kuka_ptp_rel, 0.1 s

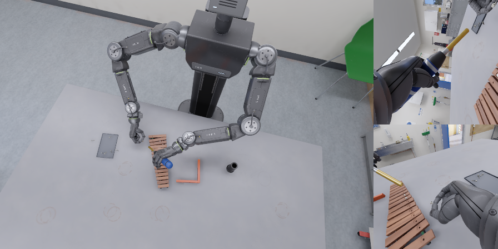R joints 17 66 -60 99 -19 -10 151, 476 -275 58, 27 73 -63, 89 -44 -12, 0, tips 15 34 90, 16 44 91, 5 37 55, -9 35 49, -18 34 45. L joints 54 11 -86 77 -30 -28 52, 597 -131 156, 77 -16 -62, -22 85 -48, 0, tips 14 -48 100, 18 -59 104, 4 -34 103, -10 -49 102, -23 -48 91. Torso joints 779. Base. Camera 770 12 1137, -40 -6 -92, -26 96 5

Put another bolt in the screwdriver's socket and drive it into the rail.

R: PTP_REL {A1 3.25, A2 0.37, A3 -3.48, A4 -0.93, A5 2.04, A6 2.07, A7 -0.45}
L: PTP_REL {A1 -1.55, A2 -1.53, A3 0.77, A4 -1.57, A5 -3.30, A6 0.77, A7 0.58}
